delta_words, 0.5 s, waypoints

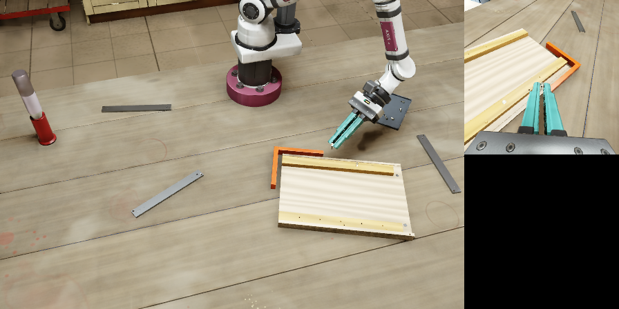R 267 847 811, -64 61 -47, -59 -1 80, 6. Camera 1668, 0 74 67, 100 0 0

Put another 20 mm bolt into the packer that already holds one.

R left 30 down 10 near 27 tipnear 7 cw 7 tipleft 9 close 3
